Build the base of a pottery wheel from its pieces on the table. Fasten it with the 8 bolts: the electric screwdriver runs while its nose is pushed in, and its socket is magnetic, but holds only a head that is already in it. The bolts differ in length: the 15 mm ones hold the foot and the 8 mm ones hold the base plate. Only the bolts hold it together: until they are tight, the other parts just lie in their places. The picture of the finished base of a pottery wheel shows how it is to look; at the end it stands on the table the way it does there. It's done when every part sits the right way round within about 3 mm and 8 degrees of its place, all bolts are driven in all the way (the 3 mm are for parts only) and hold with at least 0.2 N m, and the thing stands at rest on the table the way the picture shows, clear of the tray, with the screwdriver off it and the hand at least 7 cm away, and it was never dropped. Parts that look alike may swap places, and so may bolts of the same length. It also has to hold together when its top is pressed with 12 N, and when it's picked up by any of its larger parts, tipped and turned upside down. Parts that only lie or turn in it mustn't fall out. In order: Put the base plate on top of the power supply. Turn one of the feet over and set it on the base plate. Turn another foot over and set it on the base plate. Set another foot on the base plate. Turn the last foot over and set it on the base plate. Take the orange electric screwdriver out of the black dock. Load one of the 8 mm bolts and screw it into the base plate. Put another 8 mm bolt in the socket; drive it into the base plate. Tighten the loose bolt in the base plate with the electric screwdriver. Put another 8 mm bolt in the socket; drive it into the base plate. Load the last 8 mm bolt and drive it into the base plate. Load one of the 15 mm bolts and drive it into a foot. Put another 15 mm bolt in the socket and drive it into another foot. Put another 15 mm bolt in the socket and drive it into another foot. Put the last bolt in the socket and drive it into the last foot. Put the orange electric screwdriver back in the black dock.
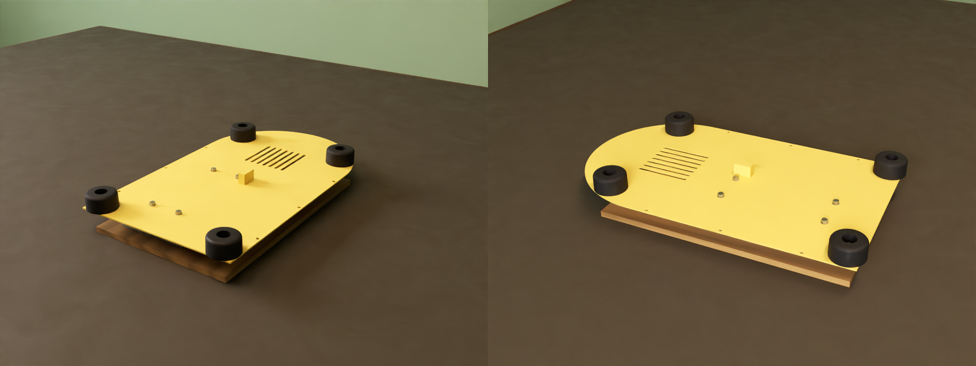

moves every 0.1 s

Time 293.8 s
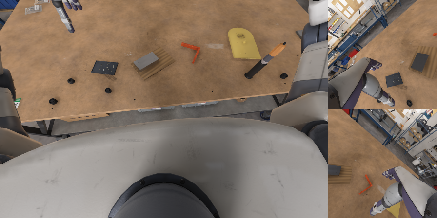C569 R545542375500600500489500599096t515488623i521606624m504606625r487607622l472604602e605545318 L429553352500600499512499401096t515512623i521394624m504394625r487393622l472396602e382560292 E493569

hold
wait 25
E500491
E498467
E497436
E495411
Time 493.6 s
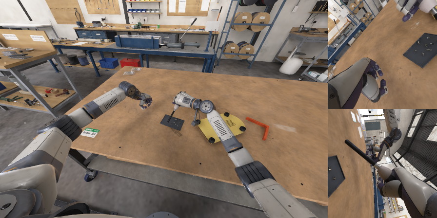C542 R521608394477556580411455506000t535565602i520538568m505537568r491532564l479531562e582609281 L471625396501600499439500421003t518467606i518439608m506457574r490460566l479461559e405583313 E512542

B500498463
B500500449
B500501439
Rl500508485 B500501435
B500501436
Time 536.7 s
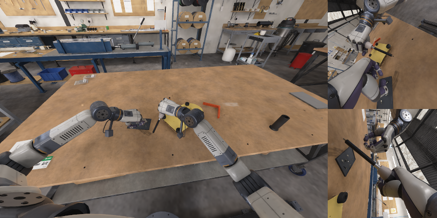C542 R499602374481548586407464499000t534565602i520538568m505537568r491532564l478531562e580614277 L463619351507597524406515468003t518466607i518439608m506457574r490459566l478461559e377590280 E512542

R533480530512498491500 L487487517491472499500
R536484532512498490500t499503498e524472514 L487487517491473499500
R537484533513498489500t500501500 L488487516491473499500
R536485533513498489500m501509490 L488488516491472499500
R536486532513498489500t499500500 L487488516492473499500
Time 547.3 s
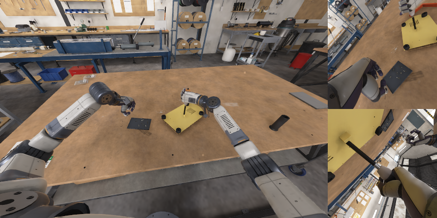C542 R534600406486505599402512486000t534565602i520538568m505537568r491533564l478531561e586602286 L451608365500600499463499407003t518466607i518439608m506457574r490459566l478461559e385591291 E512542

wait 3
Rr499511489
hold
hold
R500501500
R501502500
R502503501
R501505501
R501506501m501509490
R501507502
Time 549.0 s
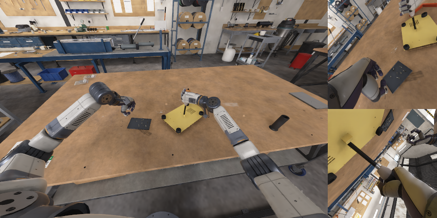C542 R534601407486506599402511486000t534565602i520538568m506537568r491533564l478531561e585602286 L451608365500600499463499407003t518466607i518439608m506457574r490459566l478461559e385591292 E512542

R500500499
R500499499
R500500499m499509490
R500500499
hold
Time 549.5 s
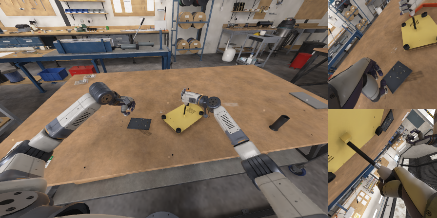C542 R534600406486505599402511486000t534565602i520538568m505537568r491533564l478531561e586603286 L451608365500600499463499407003t518466607i518439608m506457574r490459566l478461559e385591291 E512542

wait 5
Rm500509490
hold
hold
hold
R500499501
R500496500e504497501
R500492500
R500488499 L500500500
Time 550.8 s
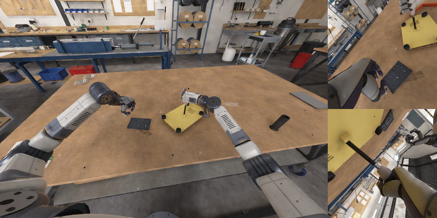C542 R534599406486504599402511486000t534565602i520538568m505537568r491533564l478531561e587602285 L451608365500600499463499407003t518466607i518439608m506457574r490459566l478461559e385591291 E512542

R500486499t499504497r499510488
R499490498
hold
hold
hold
hold
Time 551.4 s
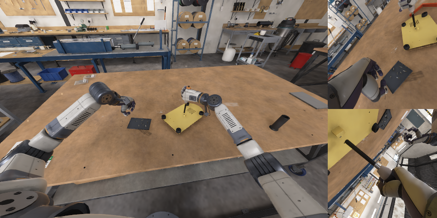C542 R534595406486504599402511486000t534566601i520538568m505537568r491532564l478531561e588601286 L451608365500600499463499407003t518466607i518439608m506457574r490459566l478461559e385591291 E512542

Rt499504498
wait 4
Ri502509490
hold
Rt499502499
Rt499501500
Ri501509490
Rt500501499
hold
Rr498510489
hold
Rt499502499
hold
Rt498502499
hold
Rt498502498
Rt499503498i501509490r499511489l500508486
Rt500502499
hold
hold
Rt499502499
hold
hold
Rt499503498
hold
L500500500
R500497500 L499503502500499500500
R500494500499500500500t498503498 L499508504500497499500
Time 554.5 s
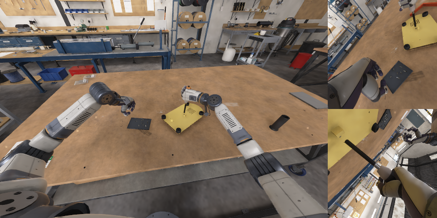C542 R534595406486504599402511486000t535565602i520538568m505537568r491533564l478531561e588601286 L451609365500600499464499407003t518466607i518439608m506457574r490459566l478461559e385591291 E512542

R497491498496500502500 L498516508500494497500
R493491495493501505500 L496524513500491495500
R487494492488501509500 L494533518501487493500
R482499489484502512500t499504498 L493539521501484492500
R478505485480502515500 L494539521501484492500
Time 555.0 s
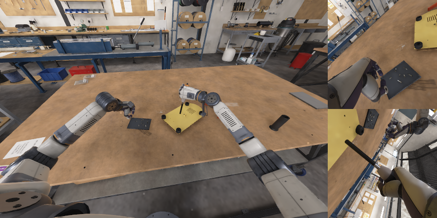C542 R528593402487519597401495488000t534565602i520538568m505537568r491533564l478531561e590598286 L449624373511599500483502401003t518466607i518439608m506457574r490459566l478461559e387598288 E512542

R475511482478502517500t499503498e504498499 L495535519501486493500
R473515480477502518500t500501499 L496527514501490495500
R473518478477502518500 L497518510501493496500
R474519479479502516500r499510488 L498510505501496498500
R477518481482502514500
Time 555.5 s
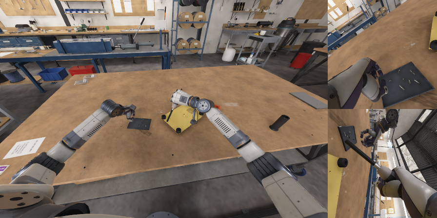C542 R516602393481546587406466497000t535564602i520538568m505537568r491533564l478531561e590600285 L448634379518598503497504400003t518466607i518439608m506457574r490459566l478461559e391604286 E512542

R482513485486502511500i500509490
R487510489490501507500
R493504494494500504500
R497502497t499502499i501509490
hold
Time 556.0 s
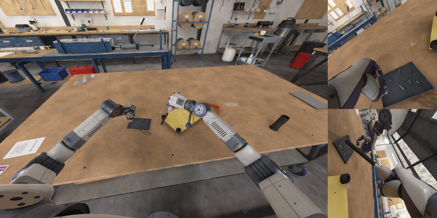C542 R510607388476556579411455505000t535564602i520538568m505537568r491532564l478531561e589603284 L448634379518598503497504400003t518466607i518439608m506457574r490459566l478461559e391604286 E512542

hold
Rt499503498
Rl501508485
hold
hold
hold
Rt499503498
hold
Ri502509490
Rr499511489l500508486
hold
Rt499502499
Rt500501500i501509490
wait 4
Rt499502498
hold
Rt498502498
hold
L502502500
Rt499502499l499510485 L505510500
Rt499503499 L507518500
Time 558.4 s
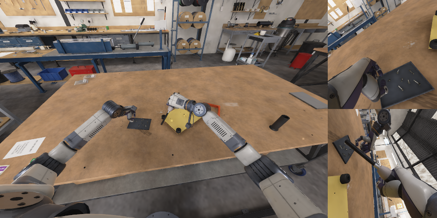C542 R510607388476556579411455505000t534565602i520538568m505537568r491533564l478531561e589603284 L449636379518598504497504400003t518466607i518439608m506457574r490459566l478461559e392605286 E512542

L506523500
L504521500
Rt499503498 L501514500
Rt500501499m501509491 L501508499
L500503499
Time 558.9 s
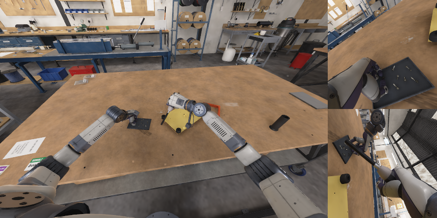C542 R510607388476556579411455505000t535564602i520538568m506537568r491533564l478531561e589603284 L451644379518598503497504400003t518466607i518439608m506457574r490459566l478461559e394608285 E512542

hold
Rm500509490
Rt499502499
hold
Rr499510488
Ri500509490m499509490 L500501500
Rt499503498
Lt500499500i500501500
L500502500t500499499i500502499
Rt499503498i501509490 Lt500497498i500503498m500500498r500500498l501500498
Lm500500497r500500497
Li500502499m500500497l501500497
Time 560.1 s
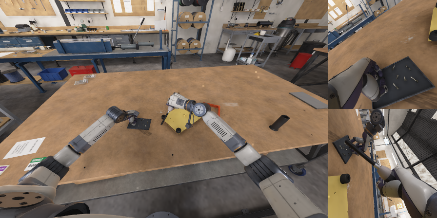C542 R510607388476556579411455505000t535565602i520538568m505537568r491532564l478531561e589603284 L451644379518598504497504400000t518464605i519442606m506457571r490459564l479461558e394608285 E512542

Lm500500497r500500497
Rt498503498 L500500500i500501500m500500497r500500497l500500498
Lm500500497l500499498
Lt500499500i500501500r500499498
Lm500499498r500499498l500499498
Ri502509490 Li500501500
Rm500509490 Lt500501502i500499502m500500505r500501504l500501504
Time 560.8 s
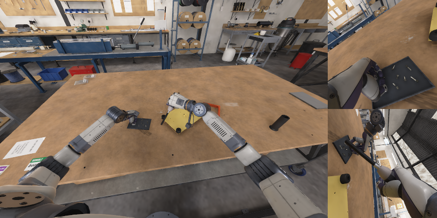C542 R510607388476556579411455505000t534565602i520538568m505537568r491532564l478531561e589603284 L451644379518598504497504400000t518462605i519444606m506456567r490459559l479460554e394608285 E512542

Lt500497502i500503502m500500508r500501507l500501506
Rt500502499 Lm500500507
Rt500501500 Li500505500
Rr498510489 L500502500t500496500
Lt500499499i500502499
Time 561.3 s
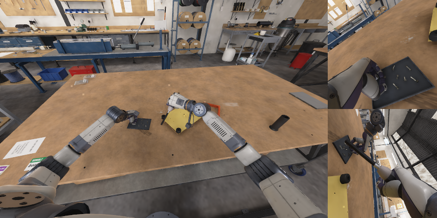C542 R510607388476556579411455505000t535564603i520538568m505537568r491532564l478531561e589603284 L451644379518598504497504400000t518459606i519447608m506457574r490460566l478461560e394608285 E512542

Lt500498498i501503498m500500497r500500497l501500498
Ri501509490 Lt500498499
Lt500498499m500500497r500500497l501500497
Rl499511485 Li500503499m500500497r500500497
Lt500497499i500504498m500500497l500500498e503504498
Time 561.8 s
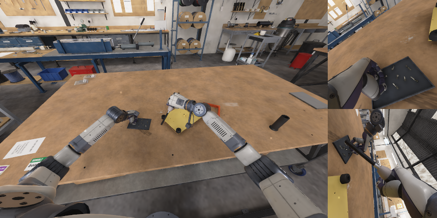C542 R510607388476556579411455505000t535564603i520538568m505537568r490532564l478531561e589603284 L451644379518598504497504400000t518459605i519448608m506456570r490460562l479461556e394608285 E512542

L500499500m500500497r500500497l500500498
Rt499502498r499510489 L500497499500498500500m500500497r500500497l500500498
L500495498500492500500m500500497l500499498
L500494497500485500500t501496498m500500497r500499497l500499498
Rt499502498 L501495496500477500500m500500497l500499498
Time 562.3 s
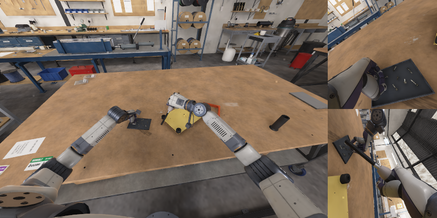C542 R510607388476556579411455505000t535565602i520538568m505537568r491532564l478531561e589603284 L451643378517598506511504401000t518459606i519448608m507456565r490459558l479460553e396611284 E512542

Rm500509489 L501497495500472500500m500499498l500499498
Rt499503499 L501498494501470500500m500499498r500499499
L501498494501470500500r500499499l500499499
L502499494500470501500r500499499
L502500494499469501500r500499499e531511510
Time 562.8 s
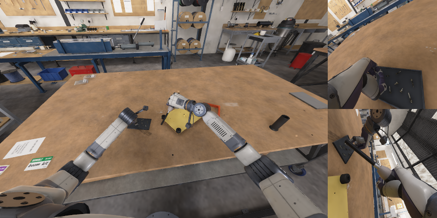C542 R510607388476556579411456505000t535565602i520538568m506537568r491532564l478531561e589603284 L451642376513598513554504416000t518459606i519448608m507455563r490458557l478458551e409619285 E512542

L502501494499469501500r499499499
Ri500509490 L502501495500471500500
Rr499511489 L502503496500477500500
Rt498503498m500509490 L501505497500483501500r500499500
Rl499510485 L500506498
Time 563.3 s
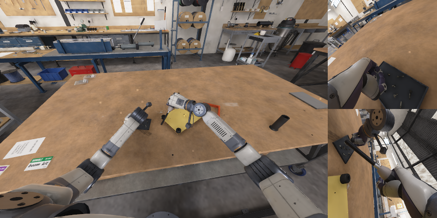C542 R510607388476556579411455505000t534565602i520538568m506537568r491533564l478531561e589603284 L451643374506598517584504446000t518459606i519448608m507455563r489457556l478458551e422623288 E512542

L500505499500497500500
Rt499504497i501509490
L500501500
L500498500
hold
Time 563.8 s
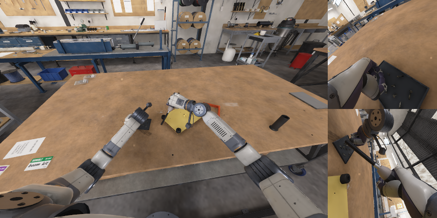C542 R510607388476556579411455505000t534565602i520538568m506537568r491533564l478531561e589603284 L451644374505598517586504449000t518459606i519448608m507455563r490457556l478458551e423623288 E512542

Ri502509490 L500501500
hold
Rl500510485 Lt500499499i500501499m500499503r500502503l501502502
Rt500502499 L500501500t500502500i500497500m500501509r500502507l501502506
Rt500501500 Lt500503501i500496500m500501507r500502508l501502507
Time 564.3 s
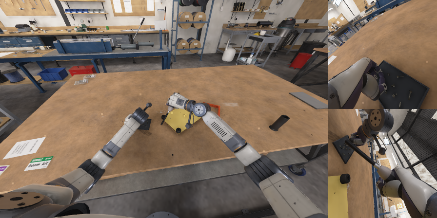C542 R510607388476556579411455505000t535565602i520538568m506537568r491533564l479531561e589603284 L451645374505598517586504449000t518460605i519446607m507456568r490459561l479460555e423623288 E512542

Lr500501506
Rt499501500m499509490 Lt500503502i499498501m500500502r500501503l500501503
Lt500507501i499496500m500500504r500500502
Rt499501499l499510485 Lt500508501m500501503l500500501
Rt499502498 Lt500508502m499500502r500500501
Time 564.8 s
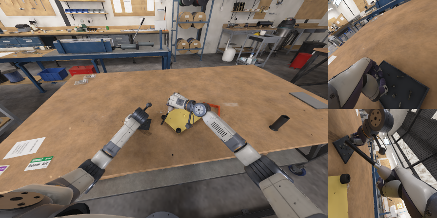C542 R510607388476556579411455505000t535564603i520538568m505537568r491533564l479531561e589603284 L451645374505598517586504449000t518464605i518441608m507457573r490460566l479461559e423623288 E512542

hold
L500499499t500505502i500499500m500500501
Rm500509490r499510488 L500496499
Ri501509490 L499489498
Rt499503499 L497481497t499500500
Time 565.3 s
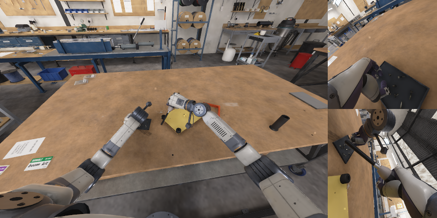C542 R510607388476556579411455505000t535564602i520538568m505537568r491532564l478531561e589603283 L451642373505598517586504449006t518470607i518440608m506457574r490460566l479461560e423623288 E512542

L497477495t500497499
L497479496e495494506
Rt498503498 L498485497
hold
Ri500509489 Lt500499500
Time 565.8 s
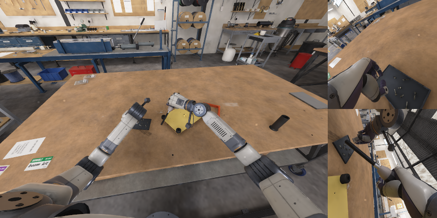C542 R510607388476556579411455505000t534565602i520538568m505537568r491532564l478531561e589603284 L450635372505598517586504449003t518466606i518440608m507457574r490460566l479461560e421621290 E512542

Rt500501499
hold
hold
hold
Ri501509490
Rt499502499
hold
Rt499503498
hold
hold
Ri502509490
hold
Rr499511489
Rt499502499
Rt500501500
Ri501509490
Rm500509491
hold
Rt499502499
hold
Rt498502498
hold
Rm500509490
Rt499503498
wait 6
Rt499503498
L500499500500502501500
L500499500500505501500
Rt500501500 L500499501500510502500
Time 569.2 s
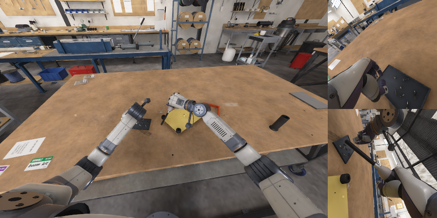C542 R510607388476556579411455505000t534565602i520538568m506537568r491533564l478531561e589603284 L450634372505598517583505445003t518466606i518440608m507457574r490460566l479461560e420621290 E512542

L500500502501514503500
Ri500509490 L501500503501519504500
L501500504501523505500
Rr498510488 L501499505500526505500
Rt499502499i501509490 L501499505499527504500
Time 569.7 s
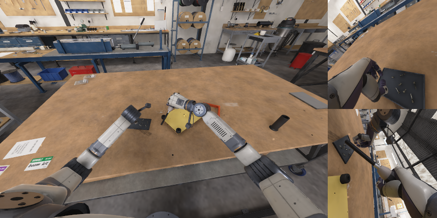C542 R510607388476556579411455505000t535564603i520538568m506537568r491533564l478531561e589603284 L450634374503599516561511421003t518466606i518440608m507457574r490460566l479461560e411618288 E512542

L501499505499526503500e473487497
L500499506498526502500
Rt499503498 L500499507498526499500
L500499508497525496500
L500499507497522495500
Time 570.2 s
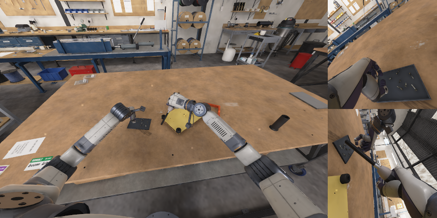C542 R510607388476556579411455505000t535565602i520538568m506537568r490532564l478531561e589603284 L451634377509599509516507402003t518466606i518440608m507457574r490460566l479461560e399611286 E512542

L500499507497520494500
L500500506498515494500
L499499505499509495500
Rt499503498r499510489
L500500500500501499500
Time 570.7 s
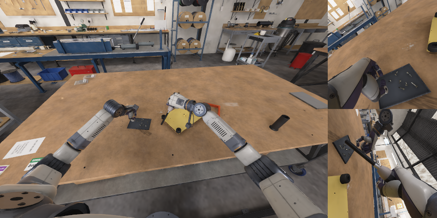C542 R510607388476556579411455505000t535565602i520538568m506537568r490532564l478531561e589603284 L451634379518598504498504400003t518466606i518440608m507457574r490460566l479461560e395607287 E512542

Ri502509490
hold
Rt498504498
Rt499502499l499510485
Rt500501499
Rm499509489
Rt500501499i501509490
Rr499511489
L500499500
Rt499502499
hold
Rt498502499m500509490
hold
hold
Rt499503499
hold
hold
Rt499502499
Rt500501499
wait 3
Rt499502498
hold
hold
Rt499502499 L502506500
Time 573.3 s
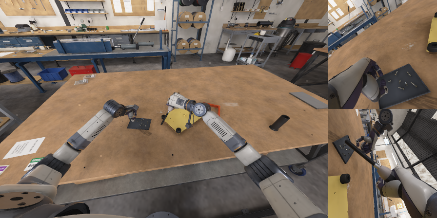C542 R510607388476556579411455505000t535564602i520538568m505537568r491533564l478531561e589603284 L451634379518598504498504400003t518466606i518440608m507457574r490460566l479461560e395607287 E512542

Rt499503499 L504514499500501500500
Ri500509490m500509490 L505521499
L504523500
L503519500
Ri501509490r499510488 L501512500
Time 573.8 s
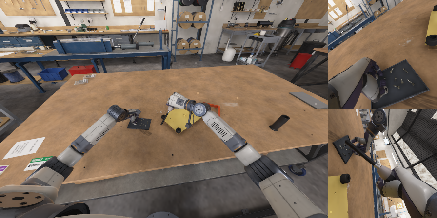C542 R510607388476556579411455505000t535565602i520538568m505537568r491533564l478531561e589603284 L453643379518598504497504400003t518466606i518440608m507457574r490460566l479461560e397611285 E512542

Rt499503498 L499505500
hold
hold
Rt498503497
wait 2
Rt499503498 L500500500
L500501500
L500502500
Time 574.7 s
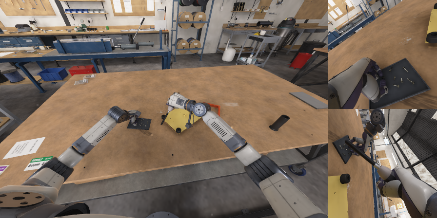C542 R510607388476556579411455505000t534565601i520538568m505537568r491532564l478531561e589603284 L453644379518598504498504400003t518466606i518440608m507457574r490460566l479461560e397611284 E512542

Ri502509490 L501502500
Rt499503499 Lt500498499i500502499m500500498r500500499l500500499
L500502500i500503499m500500497r500500497l500500497
Rt500502500 Lm500500497
Rt500501500 L500502499t500499500m500500497r500500497
Lt500499500m500500497r500500497l501499498
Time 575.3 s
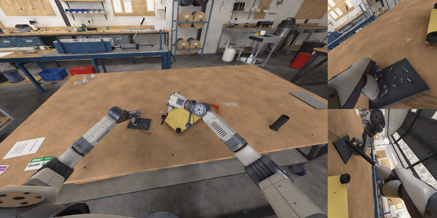C542 R510607388476556579411455505000t535564603i520538568m505537568r491532564l478531561e589603284 L453644379518598504498505400000t518464605i519442607m507457571r490460563l479461557e397611284 E512542

Rl500510485 Lm500500497l501499498
Rr499511489 L500502500t500499500i500501500m500500497r500499498l500499498
Lt500499500r500499498l500499498
Ri501509490 Lt500499500i500501500m500499498
L500502500t500499500i500501500
Rm500509491l499510485 Lr500499499
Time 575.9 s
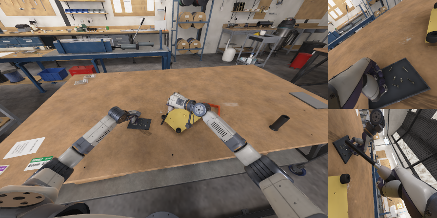C542 R510607388476556579411455505000t535564603i520538568m506537568r491533564l479531561e589603284 L453645379518598504498505400000t518462604i519444606m507456566r490459560l479459554e397611284 E512542

Lt500499500
L500502500
Rt499502498
Li500501500
hold
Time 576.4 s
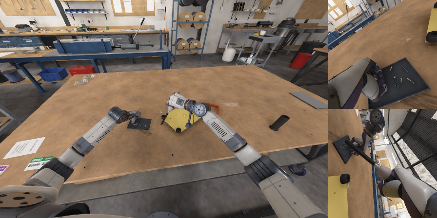C542 R510606388476556579411455505000t535564602i520538568m506537568r491533564l478531561e589603284 L453645379518598504498505400000t518462604i519445606m507456566r490458559l479459553e397611284 E512542

Rt499502498m500509490
Ri500509490 Lt500499501
Le510510496
Rt499503499 L500501500t500498501i500502500m500500499r500500499
L501499499t500498500m500500498r500499498l500500499
